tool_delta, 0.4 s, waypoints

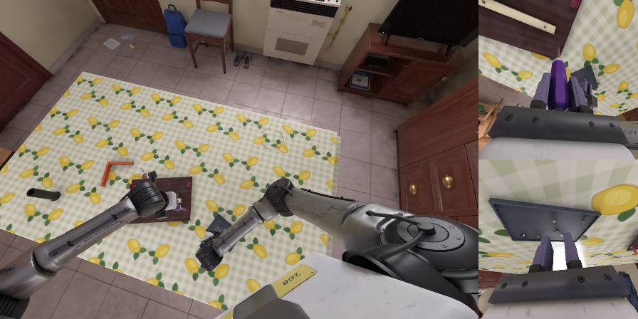R -85 829 -28, 10 92 38, -96 -1 28, 22. L -257 656 72, 0 100 1, 98 0 20, 29. Base. Camera 876, 0 93 36, 100 0 0

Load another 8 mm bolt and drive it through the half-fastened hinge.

R500500500 L500500506500500500471 B500500500
